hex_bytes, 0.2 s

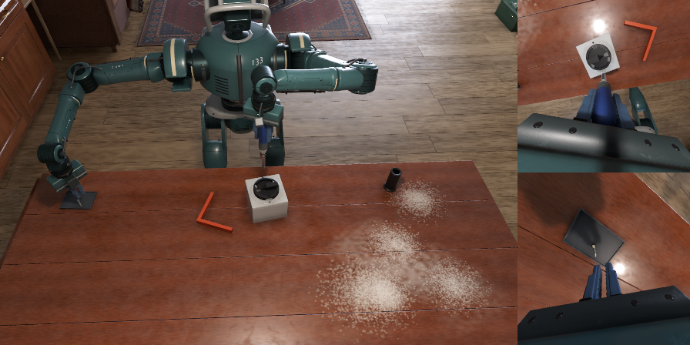R -644 1047 788, 3 100 2, 68 -4 73, 9. L 7 815 831, 0 100 0, -93 0 37, 29. Base. Camera 1121, -1 77 64, 100 1 0

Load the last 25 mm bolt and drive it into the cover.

88A7648DF84B82B962EA0800800800800800800FEB800800800
